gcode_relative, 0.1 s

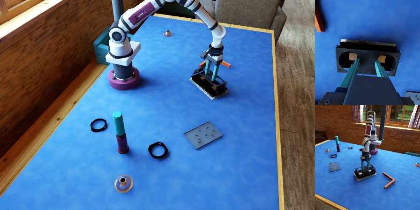R 449 102 70, 0 -1 -100, 77 -64 1, 43. Camera 486 -901 814, -22 67 -71, 95 31 0

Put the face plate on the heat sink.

G91 G1 X-0.3 Y-0.1 Z-2.7 A0.0 B0.0 C0.0 S37.4
